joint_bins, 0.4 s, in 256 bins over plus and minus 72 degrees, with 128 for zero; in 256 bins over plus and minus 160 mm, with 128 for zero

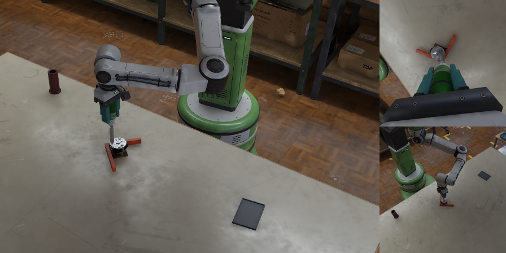R joints -35 72 89 105 -73 -96 36, 727 -150 170, 0 0 -100, 96 -27 0, 37. Torso joints 450. Base. Camera 2048 590 1349, -74 -25 -63, -36 93 5

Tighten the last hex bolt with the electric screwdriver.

128 128 128 128 129 128 128 74 128 128 128 128
